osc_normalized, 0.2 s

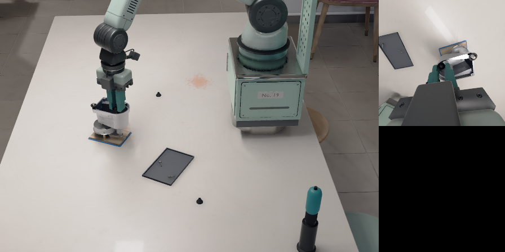R 454 117 143, 0 0 -100, 86 -50 0, 18. Camera 282 1589 1091, -3 -82 -57, -100 4 -1

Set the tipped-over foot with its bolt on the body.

[0.002, 0.000, -0.016, 0.000, 0.000, 0.000, 0.75]
